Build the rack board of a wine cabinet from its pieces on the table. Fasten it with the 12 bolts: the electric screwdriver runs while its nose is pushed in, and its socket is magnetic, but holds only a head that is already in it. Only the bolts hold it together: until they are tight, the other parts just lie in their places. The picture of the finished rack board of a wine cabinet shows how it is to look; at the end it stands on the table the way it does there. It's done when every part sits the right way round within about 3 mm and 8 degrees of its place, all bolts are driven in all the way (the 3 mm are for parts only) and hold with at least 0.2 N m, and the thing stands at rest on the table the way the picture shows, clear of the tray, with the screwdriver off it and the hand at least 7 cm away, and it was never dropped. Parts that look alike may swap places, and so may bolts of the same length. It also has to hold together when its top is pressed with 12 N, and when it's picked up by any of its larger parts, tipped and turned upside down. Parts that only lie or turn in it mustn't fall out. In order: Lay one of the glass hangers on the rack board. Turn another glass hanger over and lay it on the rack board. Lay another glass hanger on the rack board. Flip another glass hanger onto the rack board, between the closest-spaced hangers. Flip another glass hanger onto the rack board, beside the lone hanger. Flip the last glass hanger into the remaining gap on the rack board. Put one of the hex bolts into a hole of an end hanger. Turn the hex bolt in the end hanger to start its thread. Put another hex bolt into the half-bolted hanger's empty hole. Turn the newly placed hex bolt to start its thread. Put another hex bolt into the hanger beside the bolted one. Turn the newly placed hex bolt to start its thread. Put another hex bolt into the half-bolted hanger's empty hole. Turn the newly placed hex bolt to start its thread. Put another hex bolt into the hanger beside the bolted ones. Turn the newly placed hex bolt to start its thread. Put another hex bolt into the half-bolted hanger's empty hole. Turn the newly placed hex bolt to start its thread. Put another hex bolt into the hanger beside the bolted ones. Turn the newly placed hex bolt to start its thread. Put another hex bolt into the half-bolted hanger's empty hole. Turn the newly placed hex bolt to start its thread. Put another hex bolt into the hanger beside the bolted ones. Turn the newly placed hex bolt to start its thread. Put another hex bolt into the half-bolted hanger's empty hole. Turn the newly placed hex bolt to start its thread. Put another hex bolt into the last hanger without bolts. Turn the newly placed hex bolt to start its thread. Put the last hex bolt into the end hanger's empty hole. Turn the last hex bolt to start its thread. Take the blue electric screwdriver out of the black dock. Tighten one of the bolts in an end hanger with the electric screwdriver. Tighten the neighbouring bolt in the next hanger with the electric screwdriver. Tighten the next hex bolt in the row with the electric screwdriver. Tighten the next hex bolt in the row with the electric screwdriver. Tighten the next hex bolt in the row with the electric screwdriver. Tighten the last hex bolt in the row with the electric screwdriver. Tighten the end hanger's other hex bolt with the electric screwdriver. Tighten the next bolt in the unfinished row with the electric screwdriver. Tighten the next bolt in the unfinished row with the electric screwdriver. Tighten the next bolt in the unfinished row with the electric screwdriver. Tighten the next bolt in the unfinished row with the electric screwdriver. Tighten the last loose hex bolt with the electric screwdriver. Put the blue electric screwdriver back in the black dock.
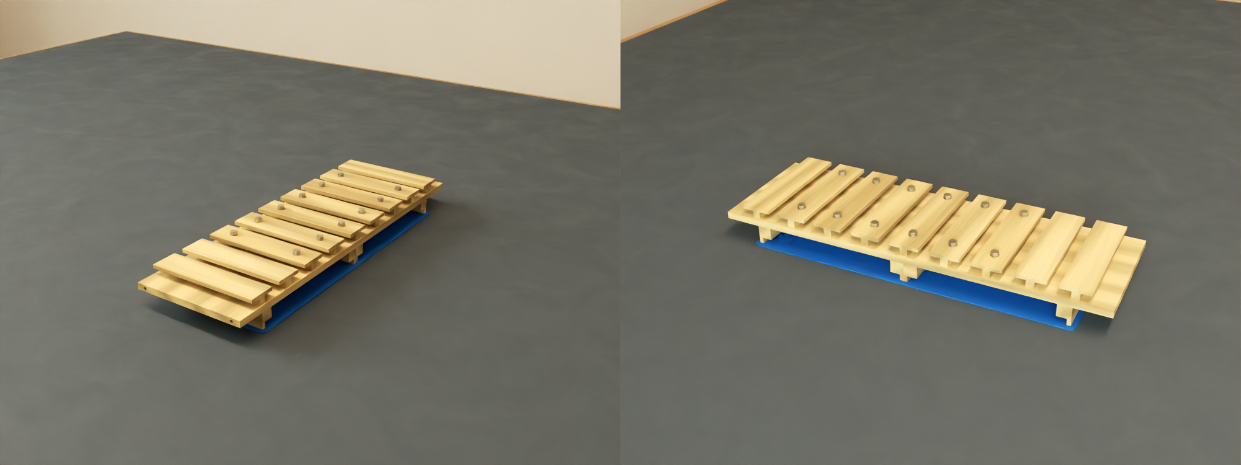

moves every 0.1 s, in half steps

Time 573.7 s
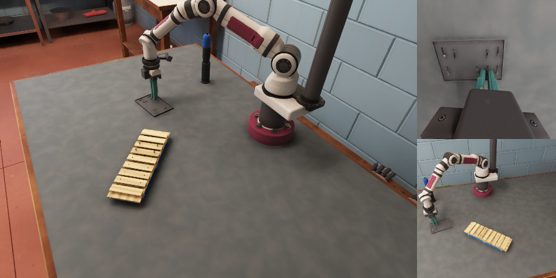C541 R451671515502600500444501583006

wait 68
R500496500
R500488500
R500470500
R498456499
